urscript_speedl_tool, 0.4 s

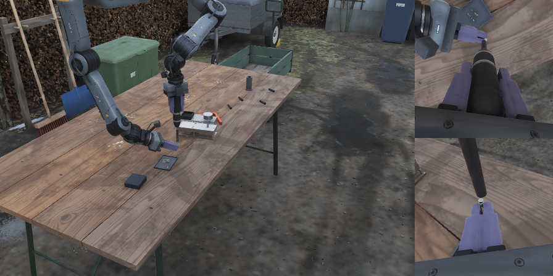R -143 880 1512, 85 46 25, 28 0 -96, 2. L -129 690 1511, 0 100 0, 90 0 45, 33. Base. Camera 975, 0 48 88, 100 0 0

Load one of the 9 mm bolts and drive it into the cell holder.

speedl(in_tool([0.000, 0.000, 0.000, 0.00, 0.00, 0.00]), a=5) # right
rq_move(245) # right
speedl(in_tool([0.000, 0.000, 0.000, 0.00, 0.00, 0.00]), a=5) # left
rq_move(254) # left
set_base([-0.060, -0.204, 0.583])
